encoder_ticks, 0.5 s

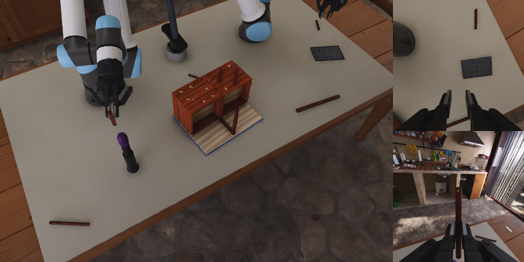R joints -21 -30 145 184 92 -5, 484 -447 375, 86 -37 -36, -36 -93 10, 10. L joints -57 -28 127 98 89 -90, 326 585 237, -1 -1 -100, 54 84 -2, 26. Camera 1093 -509 1119, -48 27 -83, 49 87 0
1811,1710,3695,4147,3095,1987,10,1395,1729,3493,3168,3064,1022,26

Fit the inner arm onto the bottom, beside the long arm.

1996,2126,3812,4881,3205,1909,0,1178,1764,3560,3278,3068,816,26
